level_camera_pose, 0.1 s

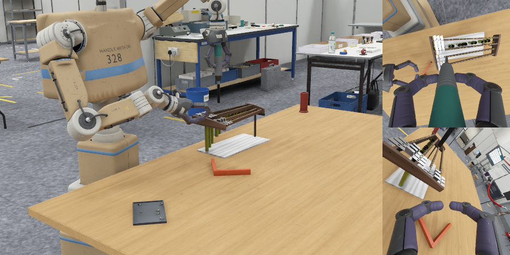R 45 455 1758, 80 42 43, 59 -66 -47, 10, tips 0 -13 130, 0 13 131. L 97 297 1902, 1 100 -1, 77 0 64, 24, tips 0 21 130, 0 -19 131. Base. Camera 640, -1 27 96, 100 3 0
R511614689580542543559434453010t500500500i500500500 L524574726501600499577500564024t500500500i500500500 B500500500

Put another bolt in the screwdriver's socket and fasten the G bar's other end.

R507614680576545547555417491010 L524574726500600500576500565009t500487493i500520488
